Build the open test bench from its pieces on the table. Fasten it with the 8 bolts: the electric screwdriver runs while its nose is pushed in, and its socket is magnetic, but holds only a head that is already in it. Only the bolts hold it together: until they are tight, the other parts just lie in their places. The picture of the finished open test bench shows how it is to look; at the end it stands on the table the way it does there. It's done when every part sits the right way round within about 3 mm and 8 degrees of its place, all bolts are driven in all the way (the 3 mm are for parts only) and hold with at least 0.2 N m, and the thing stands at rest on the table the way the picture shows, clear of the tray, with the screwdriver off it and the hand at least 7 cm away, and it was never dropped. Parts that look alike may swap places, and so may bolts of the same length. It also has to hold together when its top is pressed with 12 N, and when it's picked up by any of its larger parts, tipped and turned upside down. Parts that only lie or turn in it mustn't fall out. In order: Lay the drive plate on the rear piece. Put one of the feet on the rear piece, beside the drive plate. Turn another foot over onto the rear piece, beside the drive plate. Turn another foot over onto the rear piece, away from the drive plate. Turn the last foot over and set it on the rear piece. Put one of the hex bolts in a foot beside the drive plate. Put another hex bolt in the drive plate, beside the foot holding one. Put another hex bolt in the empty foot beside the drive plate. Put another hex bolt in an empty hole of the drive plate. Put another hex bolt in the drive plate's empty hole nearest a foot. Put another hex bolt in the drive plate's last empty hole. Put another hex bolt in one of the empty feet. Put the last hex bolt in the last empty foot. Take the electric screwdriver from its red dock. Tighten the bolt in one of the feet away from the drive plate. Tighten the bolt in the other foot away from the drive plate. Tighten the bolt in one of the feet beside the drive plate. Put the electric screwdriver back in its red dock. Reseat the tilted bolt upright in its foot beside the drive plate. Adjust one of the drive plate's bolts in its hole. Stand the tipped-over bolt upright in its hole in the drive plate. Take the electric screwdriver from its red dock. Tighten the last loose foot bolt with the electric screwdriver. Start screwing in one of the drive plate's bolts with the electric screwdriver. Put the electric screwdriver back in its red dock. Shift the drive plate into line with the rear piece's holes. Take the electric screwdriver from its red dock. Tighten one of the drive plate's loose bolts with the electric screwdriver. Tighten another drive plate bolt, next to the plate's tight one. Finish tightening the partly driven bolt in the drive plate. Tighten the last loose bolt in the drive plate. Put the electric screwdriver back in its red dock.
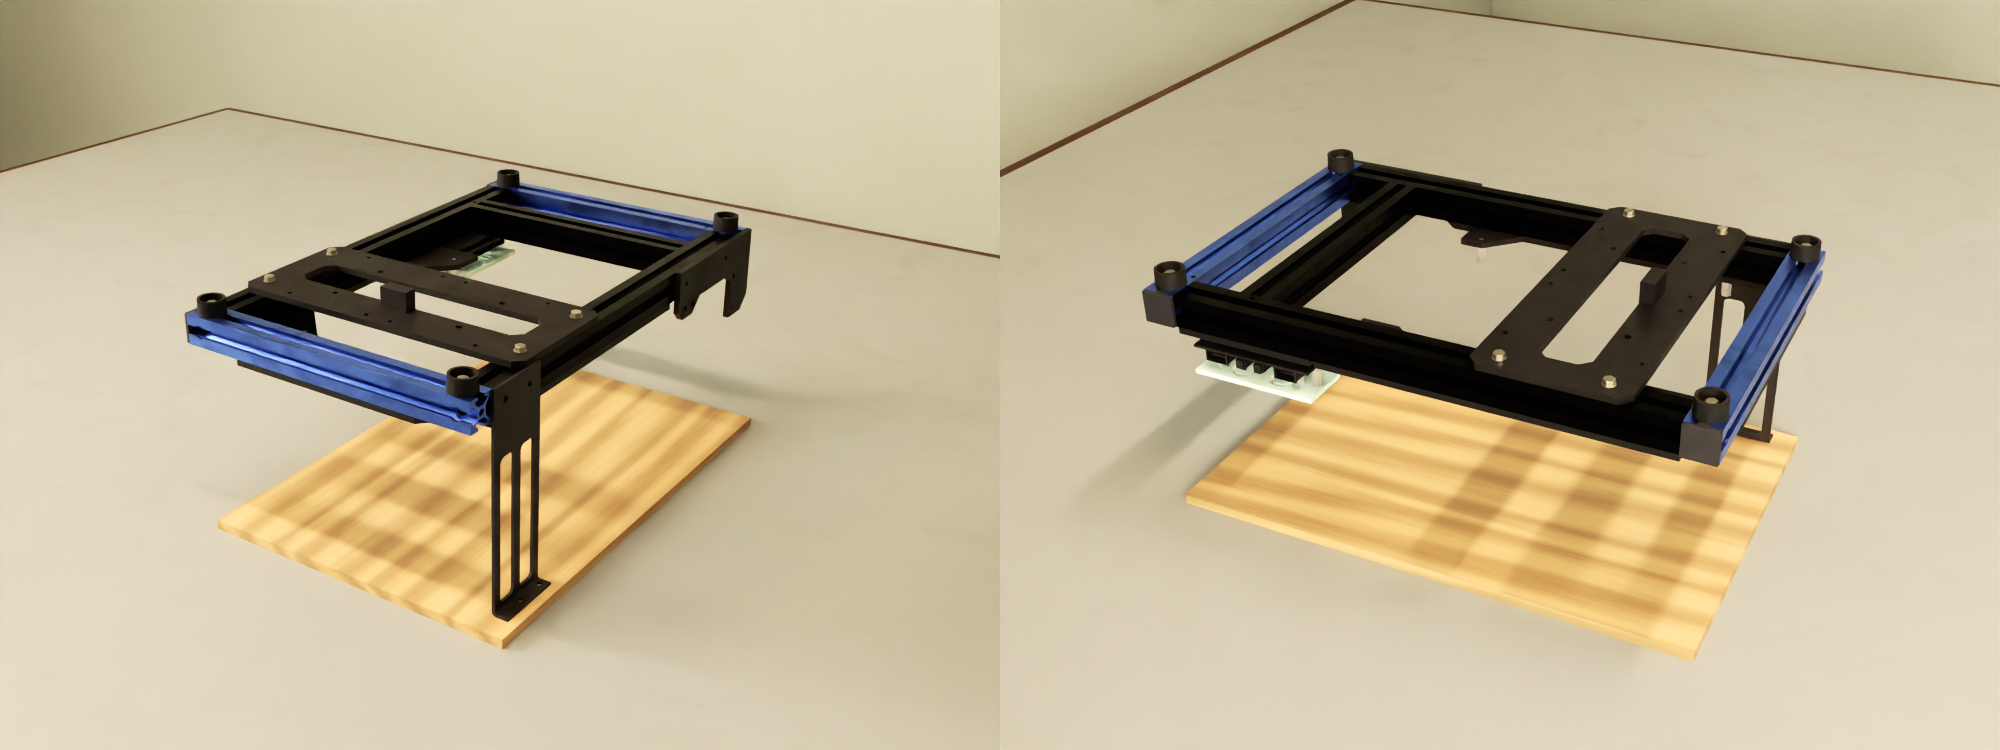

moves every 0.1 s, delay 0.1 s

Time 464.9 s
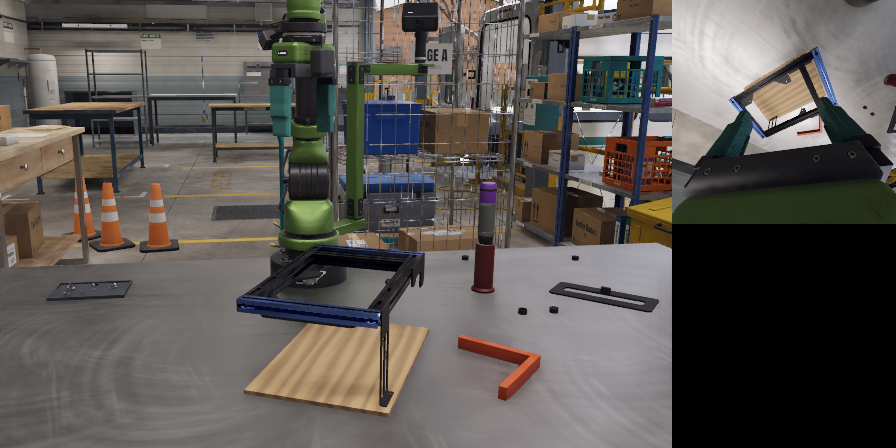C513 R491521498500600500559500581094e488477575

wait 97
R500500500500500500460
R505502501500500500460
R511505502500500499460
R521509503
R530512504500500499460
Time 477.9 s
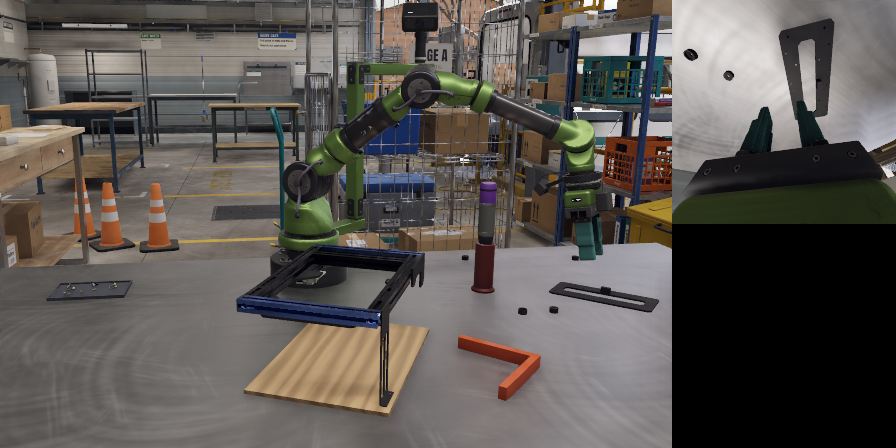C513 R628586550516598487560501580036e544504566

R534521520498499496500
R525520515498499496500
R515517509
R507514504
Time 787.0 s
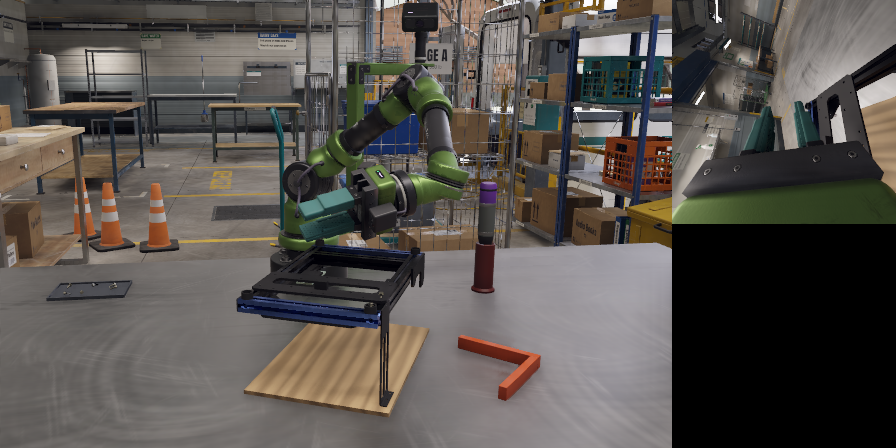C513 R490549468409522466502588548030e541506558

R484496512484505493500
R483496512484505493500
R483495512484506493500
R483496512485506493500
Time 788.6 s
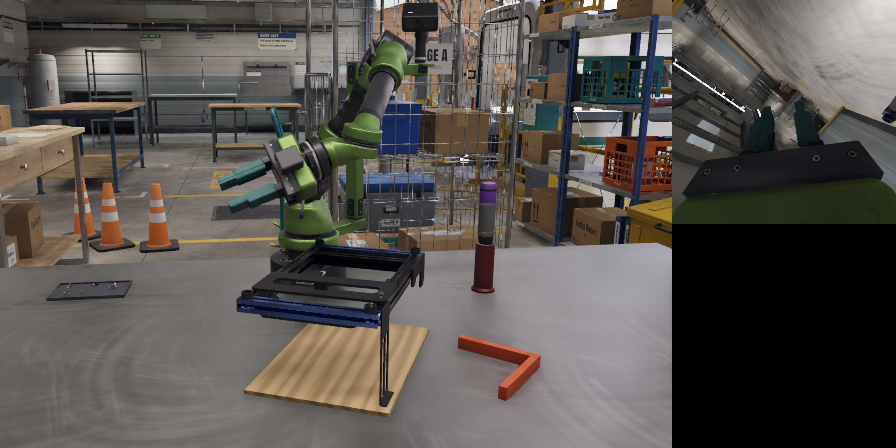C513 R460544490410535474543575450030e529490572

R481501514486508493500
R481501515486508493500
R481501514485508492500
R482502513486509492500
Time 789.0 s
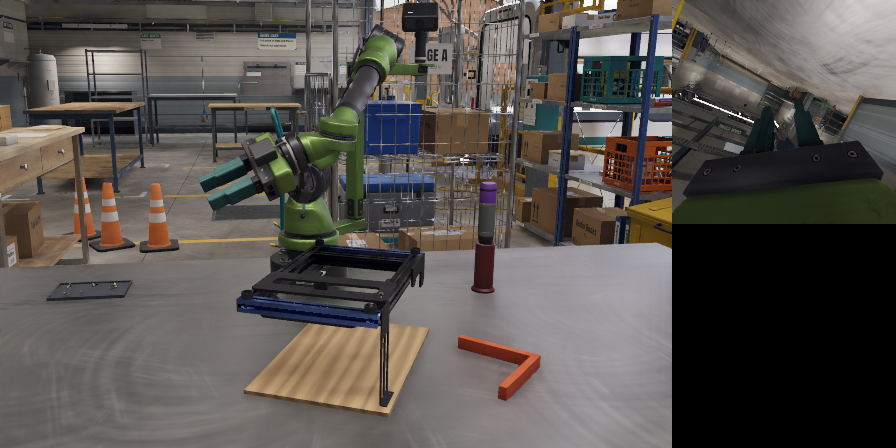C513 R451545496411540477543556430030e525487574

R482503513486509493500
R481502513486509493500
R481503514486509492500
R481504514486509492500
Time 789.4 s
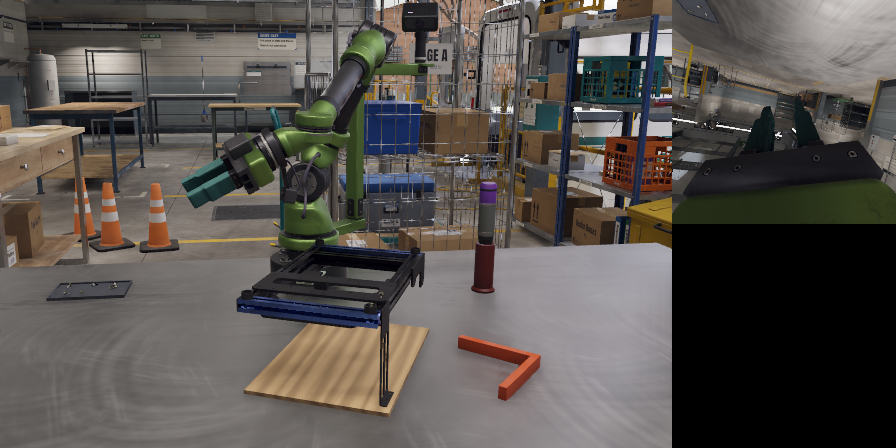C513 R442546502413546480538534414030e521484576

R481504515487510493500
R481504515487510493500
R482506516487510492500
R482507515487510492500
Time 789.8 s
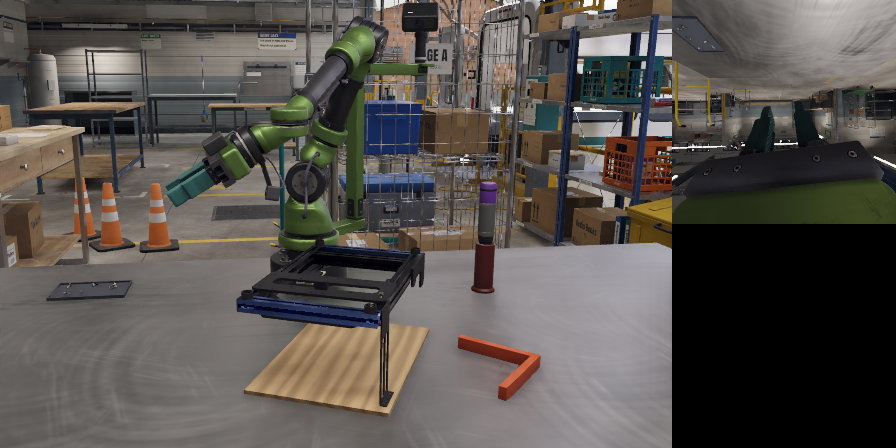C513 R434548508417552483527511404030e517482578

R482507514487510493500e488495502
R483506513487511493500
R483506512488511492500
R482506513488511492500
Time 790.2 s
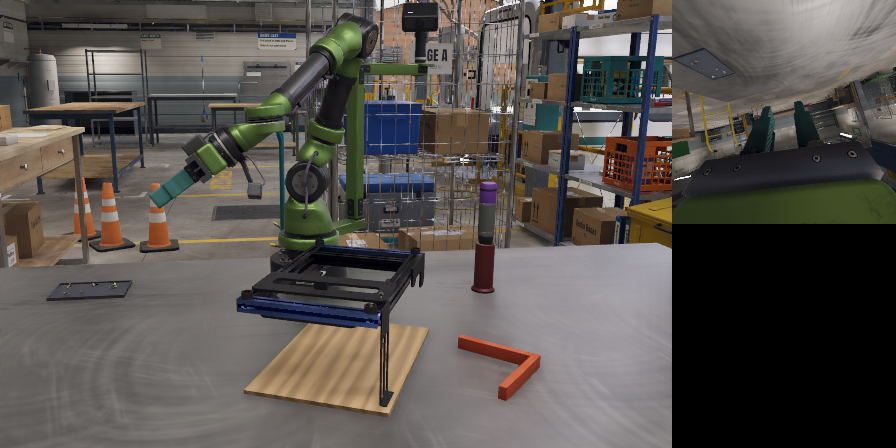C513 R426551514421559485511489401030e512480579

R482507514488512492500
R482508514489512492500
R483509513489512492500
R484509513489512493500
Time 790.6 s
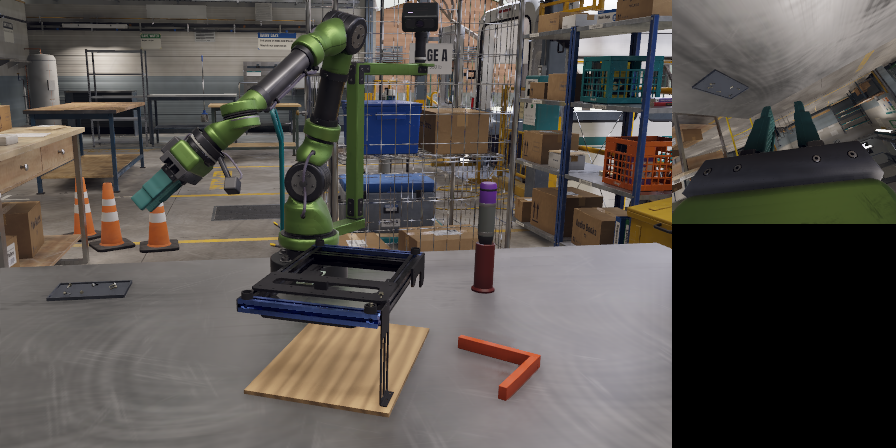C513 R418554520426566488490471405030e506478579

R483509514489512493500
R483510515489512492500
R483510514490512492500
R483510514490513492500
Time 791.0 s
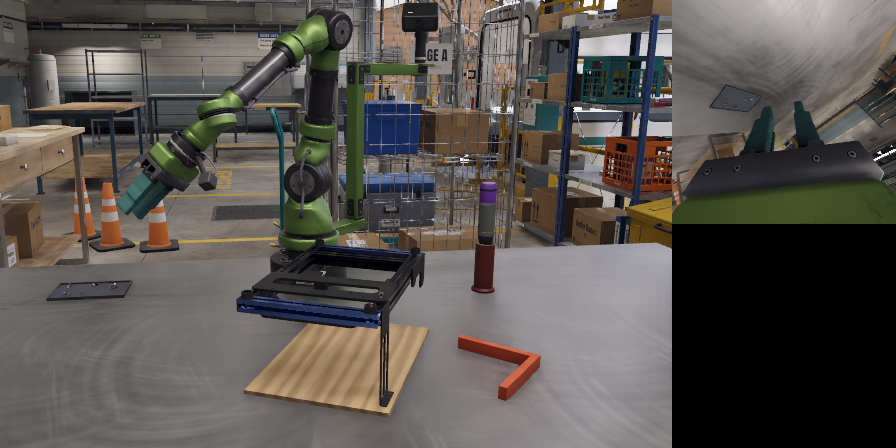C513 R410559527433573489469458415030e499477579

R484510513490514492500
R485510513491514492500
R485511513491513492500
R484512513491513493500
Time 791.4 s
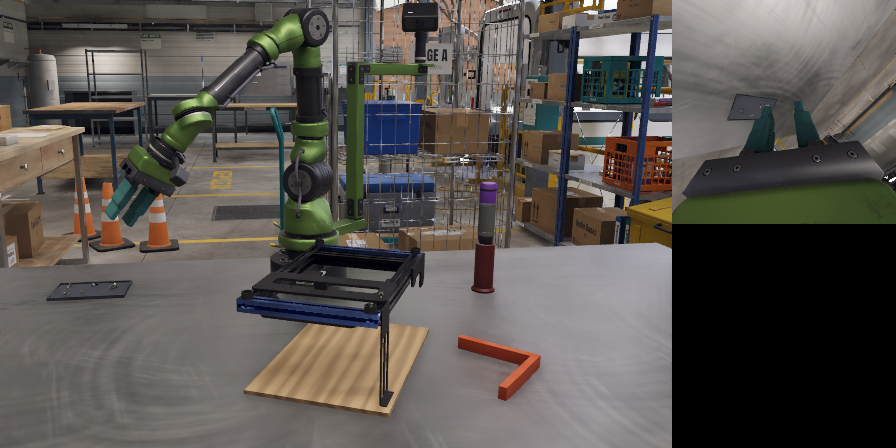C513 R403563532440580491447452430030e487476582

R485513514492514492500
R487513514492515492500e474503511
R487512514493515492500
R487512514493514492500
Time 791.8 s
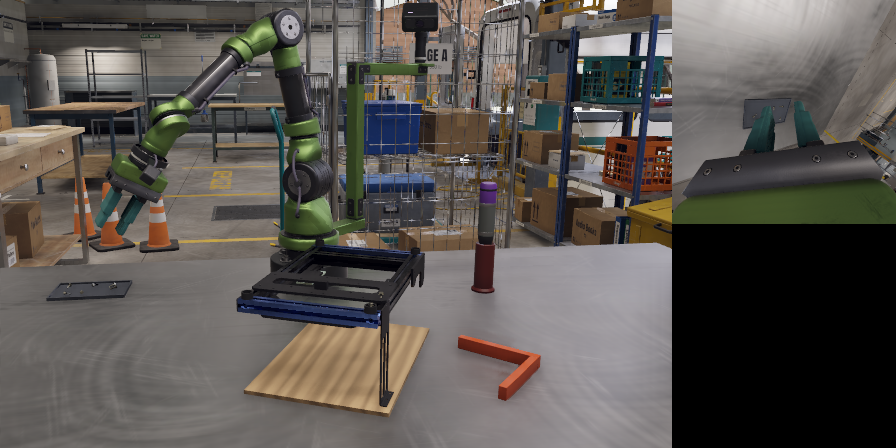C513 R397569539449586493427453451030e474477588

R487513515493514492500
R487513515493515492500
R488514514494515492500
R488514513495515492500
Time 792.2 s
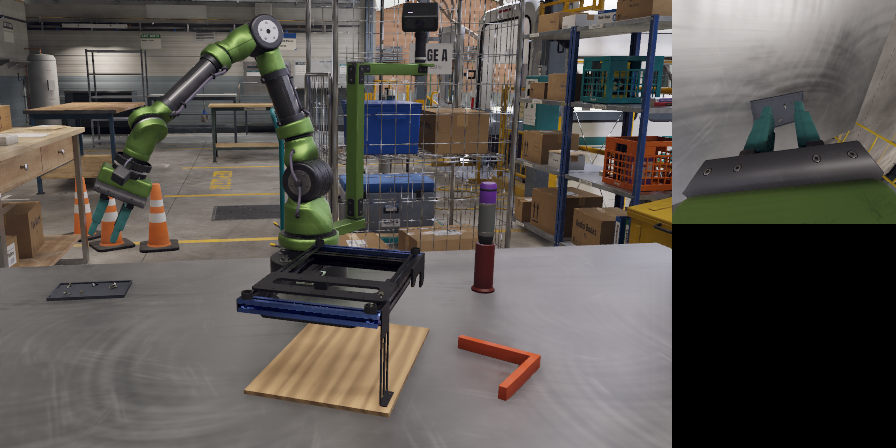C513 R391575545459591494413459474030e463480592

R488514513495516492500
R488514513495516492500
R488514513496515492500
R489514514497515492500e477514512
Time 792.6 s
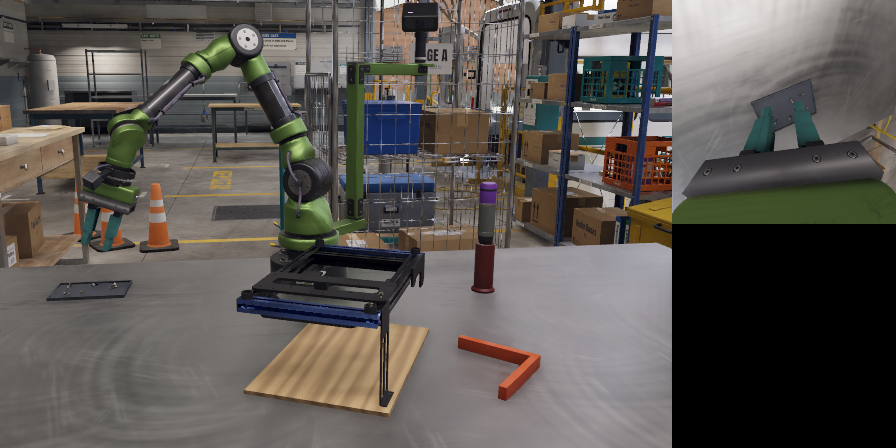C513 R385581551470595496405470499030e453484596

R490514514497516492500
R490513513497516492500
R494508508498510495500
hold
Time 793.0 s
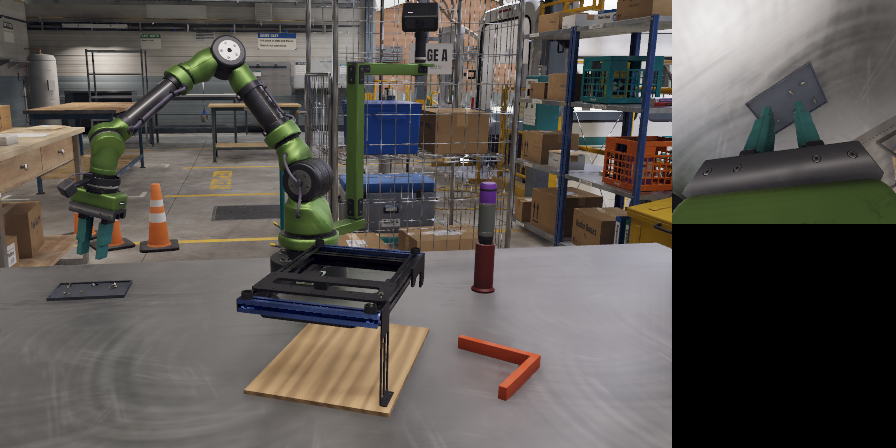C513 R381587557481598497404482522030e444490600

hold
R500500500
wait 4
R499501500500501499500
R496505505500506496500e490509506
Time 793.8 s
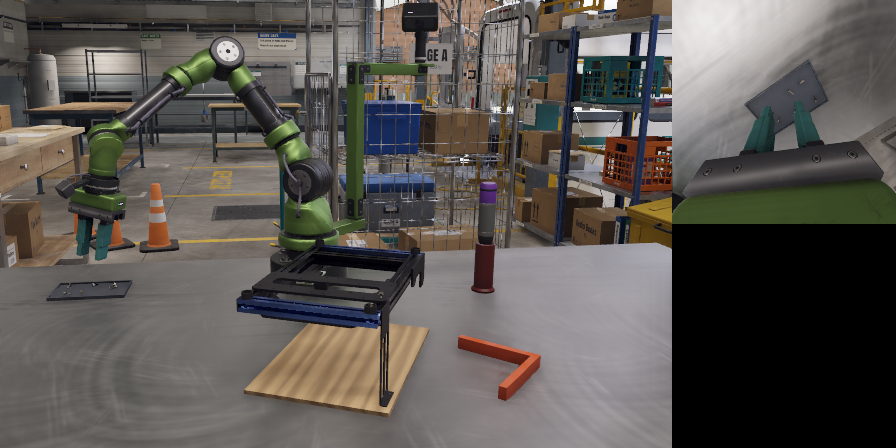C513 R381587557481598497404482523030e443491601

R492511510499512493500
R490515513499516492500e480519509
R491518513499516492500e479522511
R492517512500514493500
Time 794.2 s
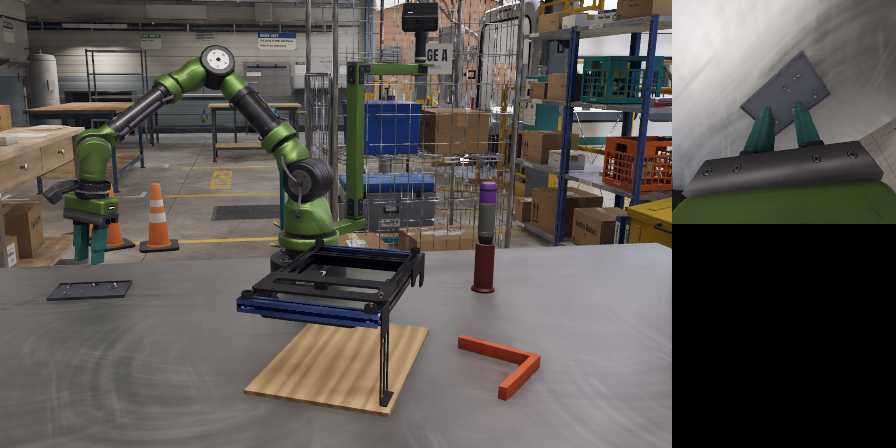C513 R378592560490599499408491538030e437496603

R494515510500511494500
R496512507500508496500
R497510505500505498500
R498508502
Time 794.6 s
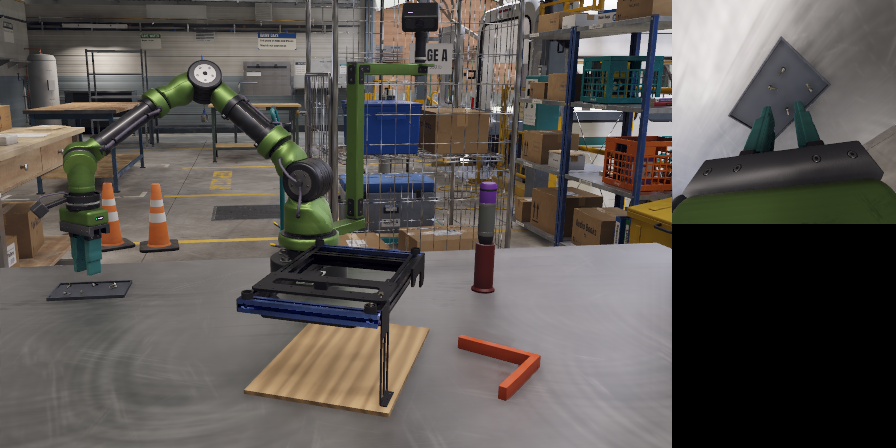C513 R375598565499600500416500554030e430503605

R499507500500501500500
R500504499
R500502500
hold
